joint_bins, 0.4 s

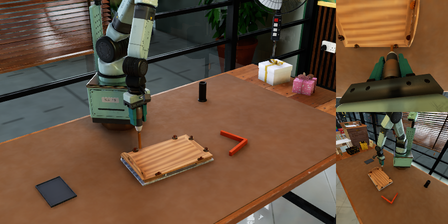R joints 25 31 -39 141 -127 -24 -70, 153 -284 166, -1 2 -100, -65 -76 -1, 37. Camera 485 -1601 875, -14 88 -45, 99 15 -2

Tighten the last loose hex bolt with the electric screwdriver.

129 128 127 127 126 127 128 75
